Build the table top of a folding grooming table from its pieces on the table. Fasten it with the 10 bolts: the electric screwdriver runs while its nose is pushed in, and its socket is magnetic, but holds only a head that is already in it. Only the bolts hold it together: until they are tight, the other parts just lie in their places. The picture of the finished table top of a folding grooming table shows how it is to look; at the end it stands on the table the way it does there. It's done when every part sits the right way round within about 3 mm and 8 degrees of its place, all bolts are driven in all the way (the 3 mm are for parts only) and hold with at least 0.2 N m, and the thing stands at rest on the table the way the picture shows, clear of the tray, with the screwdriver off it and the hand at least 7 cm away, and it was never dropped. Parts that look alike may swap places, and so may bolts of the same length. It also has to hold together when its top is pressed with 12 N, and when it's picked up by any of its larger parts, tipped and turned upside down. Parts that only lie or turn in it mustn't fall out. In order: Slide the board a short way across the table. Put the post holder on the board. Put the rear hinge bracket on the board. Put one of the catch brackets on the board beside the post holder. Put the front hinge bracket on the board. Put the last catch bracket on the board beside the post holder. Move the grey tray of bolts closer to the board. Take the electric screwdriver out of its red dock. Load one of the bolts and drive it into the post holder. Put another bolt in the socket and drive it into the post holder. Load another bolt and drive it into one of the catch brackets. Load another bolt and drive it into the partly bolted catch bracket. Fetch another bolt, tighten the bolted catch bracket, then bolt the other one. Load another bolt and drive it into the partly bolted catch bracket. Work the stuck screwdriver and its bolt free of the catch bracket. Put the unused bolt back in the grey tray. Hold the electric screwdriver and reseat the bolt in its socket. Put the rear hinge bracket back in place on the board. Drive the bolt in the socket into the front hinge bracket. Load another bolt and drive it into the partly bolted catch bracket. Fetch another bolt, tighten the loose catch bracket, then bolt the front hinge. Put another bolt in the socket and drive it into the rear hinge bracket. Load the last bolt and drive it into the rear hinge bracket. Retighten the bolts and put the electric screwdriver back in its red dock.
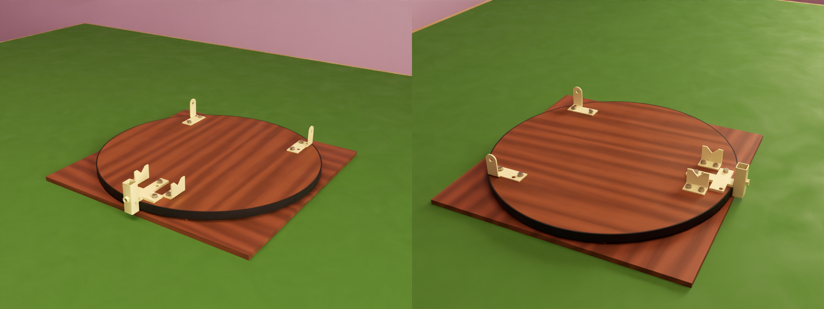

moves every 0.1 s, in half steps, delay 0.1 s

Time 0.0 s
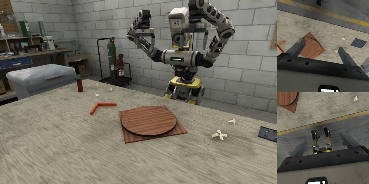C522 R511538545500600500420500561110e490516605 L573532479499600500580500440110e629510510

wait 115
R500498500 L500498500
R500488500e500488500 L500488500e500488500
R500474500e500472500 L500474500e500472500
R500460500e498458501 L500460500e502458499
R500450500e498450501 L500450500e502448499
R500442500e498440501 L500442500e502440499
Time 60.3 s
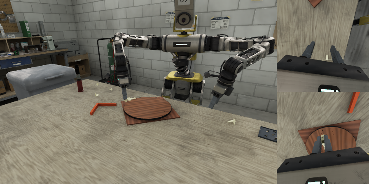C522 R475599469504600495478506597011e469522540 L593598436484597520567495575053e659530465

R488534504504502505500 L592536487476488480500
R497520500 L585532488477488482500
R500514500500500500500 L572526490481492484500
L552518494487494489500
L532512496492496493500
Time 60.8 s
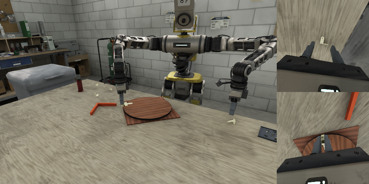C522 R472606471500600500480500598011e471525537 L616606433499600498558502581053e673530473

L516506498
hold
hold
hold
hold
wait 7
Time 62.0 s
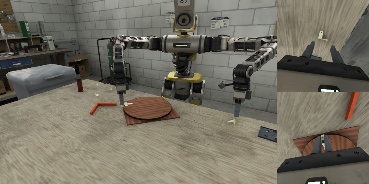C522 R472606471500600500480500598011e471525538 L620608432502600495557503582053e675530474

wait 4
R500504500
R498508501
R498516501
R498524501503502500500
R500526500
R502522499
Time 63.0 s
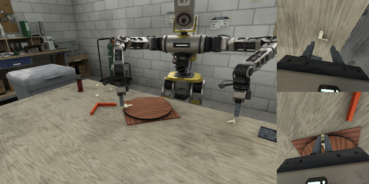C522 R471610471500600500481500598011e471527537 L620608432502600495557503582053e675530474

R503516500
R501512502
R500508500
R500506500
R500504500
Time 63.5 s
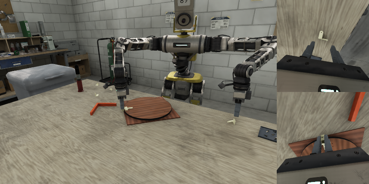C522 R472614471500600501481499598011e471529536 L620608432502600495557503582053e675530474

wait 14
R500502500
hold
R500502500500500500505
hold
R501502502500500500514
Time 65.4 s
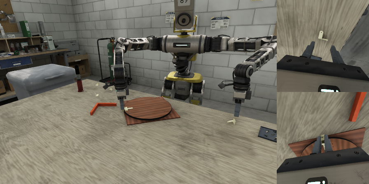C522 R472614471500600501481499598011e471530536 L620608432502600495557503582053e675530474

R501500502500500500505
R499498498498500501495
R499496498
R499490498
R500478500
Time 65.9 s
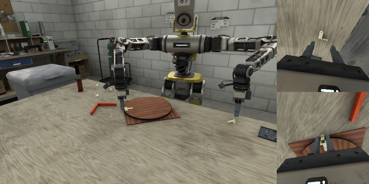C522 R472614471500600500481500598020e471529536 L620608432502600495557503582053e675530474

R502464499
R500452497
R499448498
R499458498
R498474501
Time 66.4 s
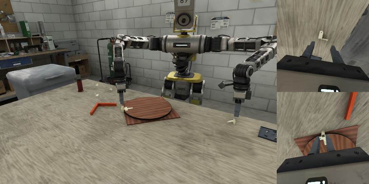C522 R472603470500600500481500598020e470524538 L620608432502600495557503582053e675530474

R501490502
hold
R500500500
hold
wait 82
L498508501
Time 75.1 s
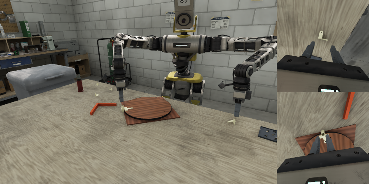C522 R472601471500600500481500598020e470523539 L620608432502600495557503582053e675530474

L498518501499502498500
L497532500
L494542499499502498500
L497540500499502498500
L499534498499502498496e486504491
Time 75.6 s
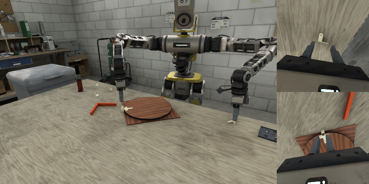C522 R472601471500600500481500598020e470523539 L619615432503600494558503581053e673532473

L502522499
L502514499
hold
hold
L500500500500500500479
